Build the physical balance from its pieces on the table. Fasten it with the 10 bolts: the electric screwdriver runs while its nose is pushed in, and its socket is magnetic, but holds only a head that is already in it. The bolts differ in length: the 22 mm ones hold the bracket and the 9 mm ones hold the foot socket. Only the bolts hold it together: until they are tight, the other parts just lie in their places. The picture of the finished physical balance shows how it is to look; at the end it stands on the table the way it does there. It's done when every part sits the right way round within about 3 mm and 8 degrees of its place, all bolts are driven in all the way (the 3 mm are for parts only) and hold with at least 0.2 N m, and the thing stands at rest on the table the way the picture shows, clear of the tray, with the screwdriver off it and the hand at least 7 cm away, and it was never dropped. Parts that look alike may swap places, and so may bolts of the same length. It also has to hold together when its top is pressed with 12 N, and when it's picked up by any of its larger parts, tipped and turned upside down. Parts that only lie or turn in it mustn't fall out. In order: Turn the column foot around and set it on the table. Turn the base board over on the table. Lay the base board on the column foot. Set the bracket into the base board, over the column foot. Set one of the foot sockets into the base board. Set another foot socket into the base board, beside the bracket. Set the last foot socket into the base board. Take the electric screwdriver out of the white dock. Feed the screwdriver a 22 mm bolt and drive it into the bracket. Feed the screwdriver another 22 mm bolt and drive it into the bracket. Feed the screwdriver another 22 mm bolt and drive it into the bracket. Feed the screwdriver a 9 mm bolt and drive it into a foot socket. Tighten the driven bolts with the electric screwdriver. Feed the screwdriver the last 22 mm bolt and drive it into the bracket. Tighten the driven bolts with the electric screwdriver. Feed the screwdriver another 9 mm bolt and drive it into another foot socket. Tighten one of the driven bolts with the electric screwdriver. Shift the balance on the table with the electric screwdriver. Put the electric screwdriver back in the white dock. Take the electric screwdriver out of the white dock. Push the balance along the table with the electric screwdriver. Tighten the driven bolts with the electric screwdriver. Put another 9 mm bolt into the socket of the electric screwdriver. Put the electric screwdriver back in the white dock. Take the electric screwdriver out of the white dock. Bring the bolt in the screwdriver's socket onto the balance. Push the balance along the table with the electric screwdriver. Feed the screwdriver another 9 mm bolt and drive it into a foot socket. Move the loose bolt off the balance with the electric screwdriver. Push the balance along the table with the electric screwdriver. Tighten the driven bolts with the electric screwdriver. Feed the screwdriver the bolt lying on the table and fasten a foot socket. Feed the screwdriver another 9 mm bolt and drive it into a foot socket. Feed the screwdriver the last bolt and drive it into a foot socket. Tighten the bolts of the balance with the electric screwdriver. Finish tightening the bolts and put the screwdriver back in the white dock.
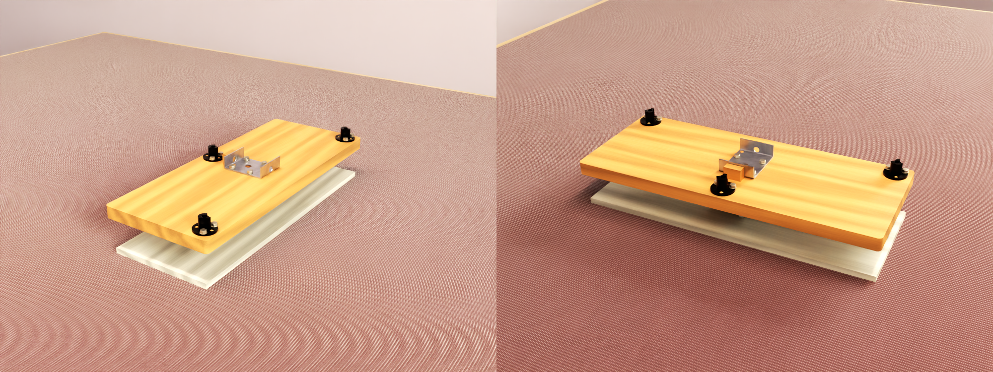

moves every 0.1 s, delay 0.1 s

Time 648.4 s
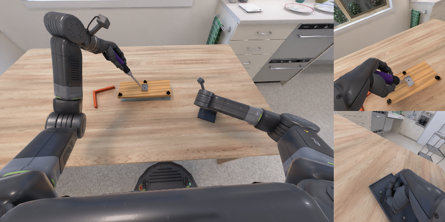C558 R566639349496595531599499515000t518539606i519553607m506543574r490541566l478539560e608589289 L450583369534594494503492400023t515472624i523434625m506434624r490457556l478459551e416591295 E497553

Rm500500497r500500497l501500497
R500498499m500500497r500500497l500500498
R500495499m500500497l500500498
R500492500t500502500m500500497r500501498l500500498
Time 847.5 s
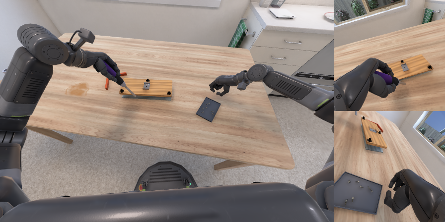C558 R569629356491599496429496570001t518535607i518559608m506543574r490540566l478539559e624568274 L443588344537593497505494400022t515473624i524438625m507434624r489457557l478459551e381584271 E497553

hold
hold
hold
hold
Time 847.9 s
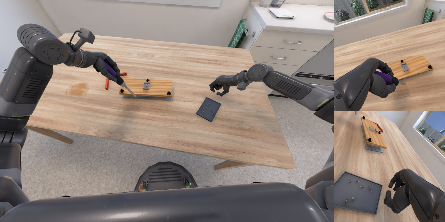C558 R569629356491599496429496570001t518535607i518559608m506543574r490540566l478539559e624568274 L443588344537593497505494400022t515473624i524438625m507434624r489457557l478459551e381584271 E497553

hold
hold
hold
hold
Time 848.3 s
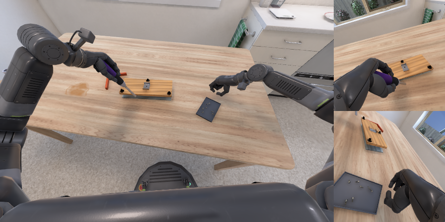C558 R569629356491599496429496570001t518535607i518559608m506543574r490540566l478539559e624568274 L443588344537593497505494400022t515473624i524438625m507434624r489457557l478459551e381584271 E497553

hold
hold
hold
hold
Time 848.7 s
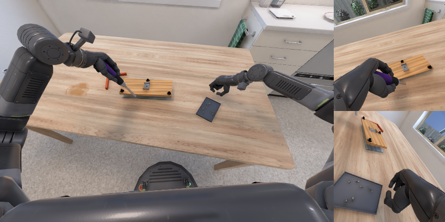C558 R569629356491599496429496570001t518535607i518559608m506543574r490540566l478539559e624568274 L443588344537593497505494400022t515473624i524438625m507434624r489457557l478459551e381584271 E497553

hold
hold
hold
hold
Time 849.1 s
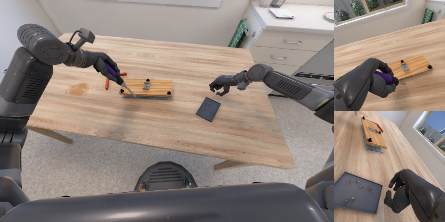C558 R569629356491599496429496570001t518535607i518559608m506543574r490540566l478539559e624568274 L443588344537593497505494400022t515473624i524438625m507434624r489457557l478459551e381584271 E497553

hold
hold
hold
hold
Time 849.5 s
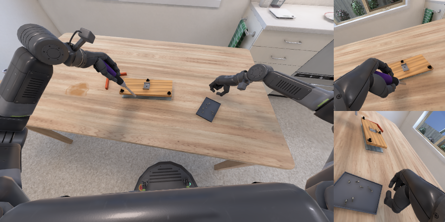C558 R569629356491599496429496570001t518535607i518559608m506543574r490540566l478539559e624568274 L443588344537593497505494400022t515473624i524438625m507434624r489457557l478459551e381584271 E497553

hold
hold
hold
hold
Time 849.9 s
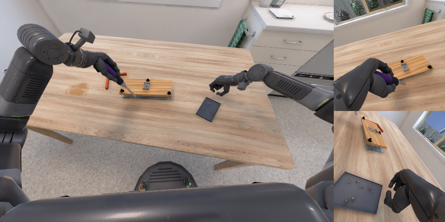C558 R569629356491599496429496570001t518535607i518559608m506543574r490540566l478539559e624568274 L443588344537593497505494400022t515473624i524438625m507434624r489457557l478459551e381584271 E497553

hold
hold
hold
Lt501477493
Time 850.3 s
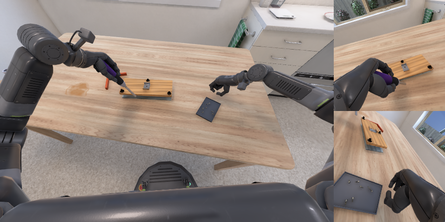C558 R569629356491599496429496570001t518535607i518559608m506543574r490540566l478539559e624568274 L443588344537593497505494400022t515473624i524438625m507434624r489457557l478459551e381584271 E497553

hold
Li498510497
Lt501477492
hold
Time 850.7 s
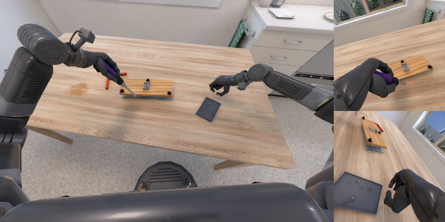C558 R569629356491599496429496570001t518535607i518559608m506543574r490540566l478539559e624568274 L443588344537593497505494400022t515473624i524438625m507434624r489457557l478459551e381584271 E497553

hold
hold
hold
hold
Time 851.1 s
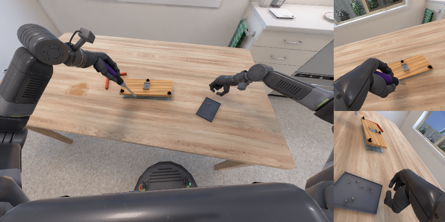C558 R569629356491599496429496570001t518535607i518559608m506543574r490540566l478539559e624568274 L443588344537593497505494400022t515473624i524438625m507434624r489457557l478459551e381584271 E497553

hold
hold
hold
hold
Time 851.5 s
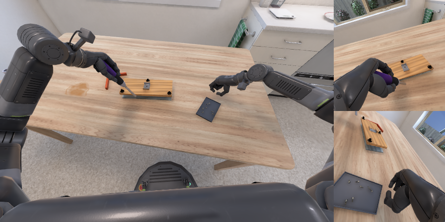C558 R569629356491599496429496570001t518535607i518559608m506543574r490540566l478539559e624568274 L443588344537593497505494400022t515473624i524438625m507434624r489457557l478459551e381584271 E497553

hold
hold
hold
hold
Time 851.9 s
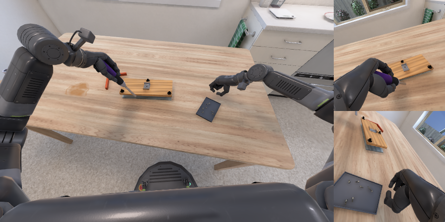C558 R569629356491599496429496570001t518535607i518559608m506543574r490540566l478539559e624568274 L443588344537593497505494400022t515473624i524438625m507434624r489457557l478459551e381584271 E497553

hold
hold
hold
hold
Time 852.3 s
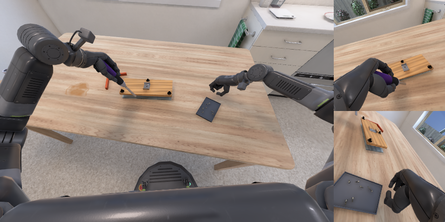C558 R569629356491599496429496570001t518535607i518559608m506543574r490540566l478539559e624568274 L443588344537593497505494400022t515473624i524438625m507434624r489457557l478459551e381584271 E497553

hold
hold
hold
hold
